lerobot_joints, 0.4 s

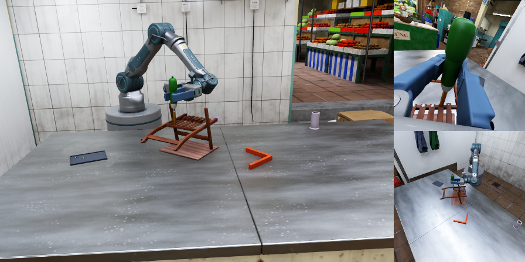R joints -46 42 90 -86 89 -47, 627 254 249, 69 -72 -7, -73 -69 0, 25. Torso joints 55. Base. Camera 1924 324 534, -95 3 -32, 5 100 -3
{"j1.pos": -45.5, "j2.pos": 42.4, "j3.pos": 90.2, "j4.pos": -85.6, "j5.pos": 88.9, "j6.pos": -47.3, "grip.pos": 28, "t1.pos": 54.6, "forward.pos": 0.0, "left.pos": 0.0, "turn_left.pos": 0.0}

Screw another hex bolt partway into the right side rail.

{"j1.pos": -45.5, "j2.pos": 42.7, "j3.pos": 90.2, "j4.pos": -85.5, "j5.pos": 88.8, "j6.pos": -47.0, "grip.pos": 0, "t1.pos": 54.5, "forward.pos": 0.0, "left.pos": 0.0, "turn_left.pos": 0.0}
